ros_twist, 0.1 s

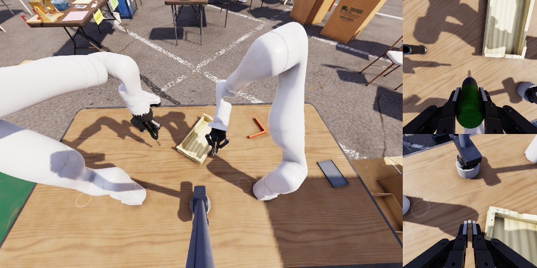R 250 -85 894, -55 17 -82, 37 93 -6, 6. L 296 214 1026, 1 -1 -100, -51 -86 1, 33. Camera -90 -2 1573, 54 -2 -84, -3 -100 0

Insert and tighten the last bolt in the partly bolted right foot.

right_twist: {linear: {x: 0.030, y: 0.127, z: -0.016}, angular: {x: 0.11, y: -0.08, z: 0.12}}
right_gripper: {position: 0.005}
left_twist: {linear: {x: 0.000, y: 0.000, z: 0.000}, angular: {x: 0.00, y: 0.00, z: 0.00}}
left_gripper: {position: 0.023}
